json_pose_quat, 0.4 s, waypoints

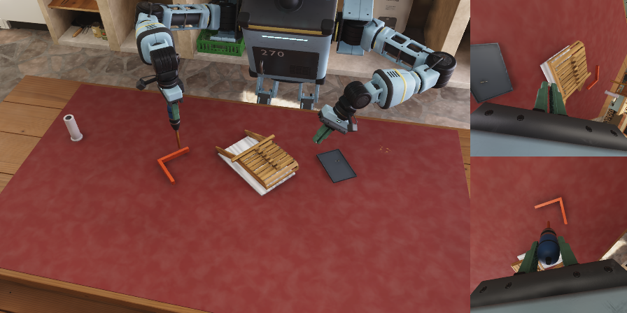R 566 -313 294, 0 0 -100, -77 -64 0, 36. L 470 171 162, 27 -51 -82, 13 -83 55, 6. Base. Camera 1561 153 1241, -65 -17 -74, -22 97 -3
{"right": {"position": [0.566, -0.313, 0.294], "rotation": [0.001, 0.905, -0.426, 0.000], "gripper": 0.036}, "left": {"position": [0.470, 0.171, 0.162], "rotation": [0.278, 0.949, 0.099, 0.112], "gripper": 0.006}, "base": [0.000, 0.000, 0.000]}

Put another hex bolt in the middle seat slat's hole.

{"right": {"position": [0.566, -0.313, 0.295], "rotation": [0.000, 0.905, -0.426, 0.000], "gripper": 0.026}, "left": {"position": [0.465, 0.124, 0.161], "rotation": [0.216, 0.945, -0.103, 0.223], "gripper": 0.000}}
